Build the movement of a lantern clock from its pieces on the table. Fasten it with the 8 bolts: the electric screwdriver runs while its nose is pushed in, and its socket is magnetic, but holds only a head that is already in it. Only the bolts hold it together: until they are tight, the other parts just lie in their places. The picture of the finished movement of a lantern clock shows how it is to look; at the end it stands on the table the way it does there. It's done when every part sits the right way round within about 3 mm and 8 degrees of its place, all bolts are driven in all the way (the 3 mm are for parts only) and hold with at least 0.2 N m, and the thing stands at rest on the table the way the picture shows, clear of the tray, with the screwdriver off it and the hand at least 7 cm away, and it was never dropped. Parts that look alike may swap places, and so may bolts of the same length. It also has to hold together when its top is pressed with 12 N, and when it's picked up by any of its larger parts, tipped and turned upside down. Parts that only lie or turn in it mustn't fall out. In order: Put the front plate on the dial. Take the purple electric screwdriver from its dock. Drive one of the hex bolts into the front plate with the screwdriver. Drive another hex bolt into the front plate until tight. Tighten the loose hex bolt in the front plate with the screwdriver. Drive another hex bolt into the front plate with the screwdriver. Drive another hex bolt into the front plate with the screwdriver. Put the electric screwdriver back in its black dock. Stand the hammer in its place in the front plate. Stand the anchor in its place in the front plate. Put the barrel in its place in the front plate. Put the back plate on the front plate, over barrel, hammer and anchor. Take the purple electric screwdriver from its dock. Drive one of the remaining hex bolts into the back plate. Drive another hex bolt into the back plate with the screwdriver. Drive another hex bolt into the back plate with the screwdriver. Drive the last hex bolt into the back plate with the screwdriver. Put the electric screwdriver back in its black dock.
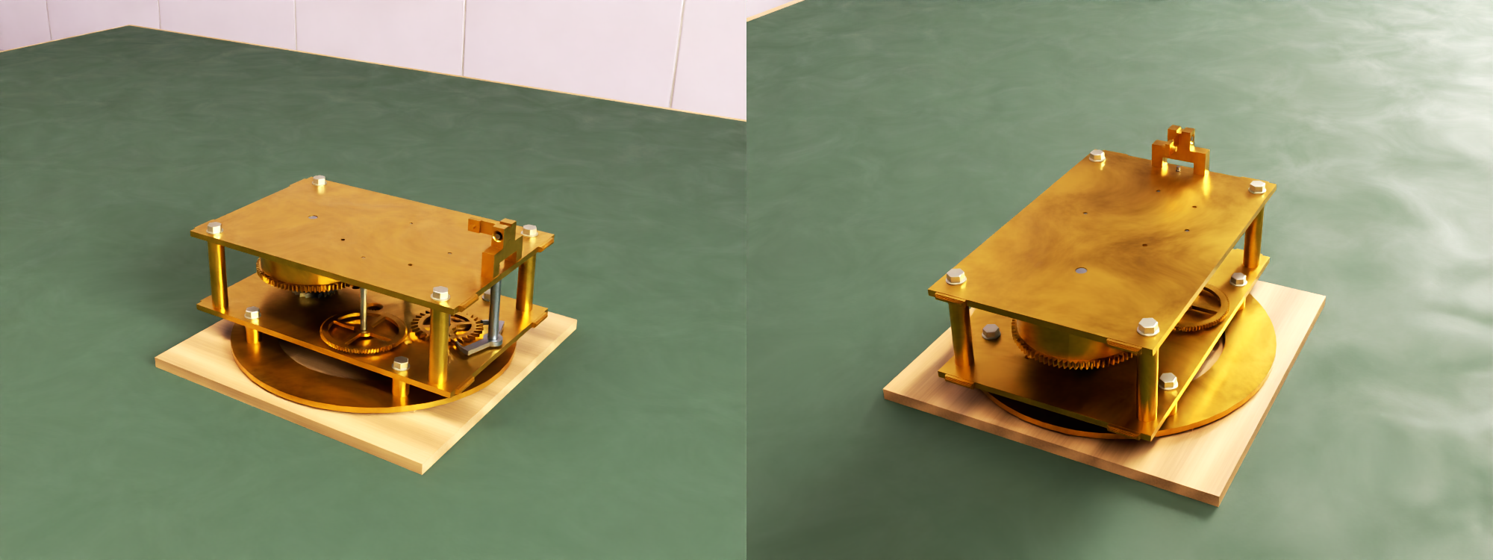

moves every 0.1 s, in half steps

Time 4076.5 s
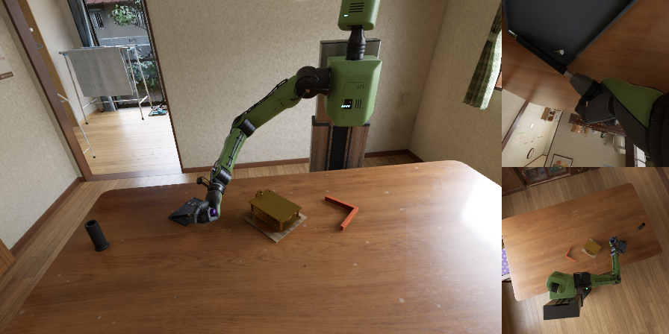C530 R444649424464470412514592463000t535563603i520537569m506535568r491532563e488612536

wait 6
Rr498511487
Ri502510488
hold
hold
hold
hold
hold
Rr499511487
hold
hold
hold
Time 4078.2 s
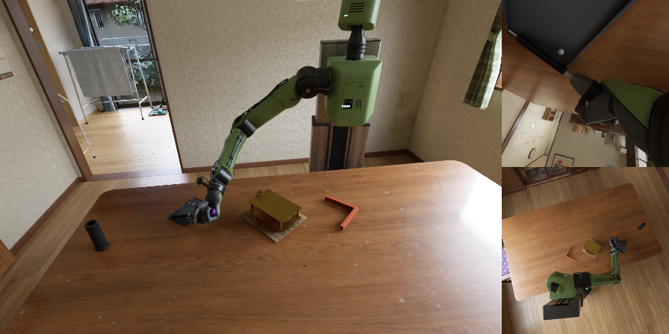C530 R444649424463470412514592463000t535563604i520537569m505535568r491532563e488613535

hold
hold
hold
hold
hold
Ri501510488
hold
hold
Rr500511487
hold
hold
hold
hold
hold
Rr499511487
hold
hold
hold
Ri501510489
hold
hold
Rr498511487
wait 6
Rr499511487
hold
hold
hold
hold
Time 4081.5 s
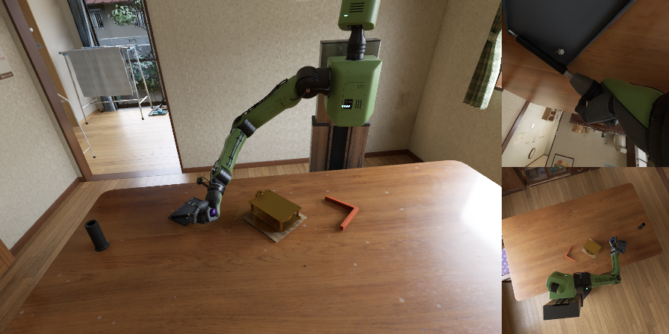C530 R444649424463470412514592463000t535563603i520537569m505536568r491532563e488613535

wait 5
Rr500511487
hold
hold
Ri501509488
R497498503
R491496504r499511487
R491496504
R495496503500498502500
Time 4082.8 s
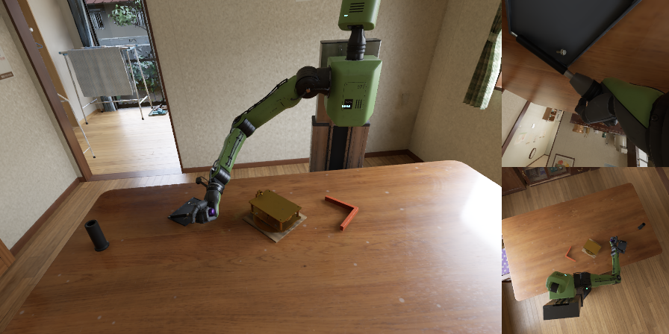C530 R443649424463470412514592463000t535563603i520537569m506535568r491532564e487612535

hold
hold
R507498502
R513498501
R513498501502498500500
